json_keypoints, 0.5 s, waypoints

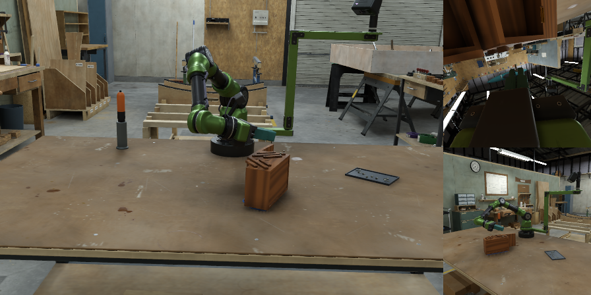R 436 98 174, -40 89 -24, -91 -40 2, 6. Camera 1688 -30 473, -97 -1 -26, -1 100 3
{"arm": {"points": [483.9, -8.7, 201.8, 448.1, 103.1, 173.3, 424.4, 92.6, 173.7]}}

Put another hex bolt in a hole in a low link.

{"arm": {"points": [478.1, -44.4, 174.0, 454.2, 72.5, 158.2, 435.0, 66.9, 158.4]}}
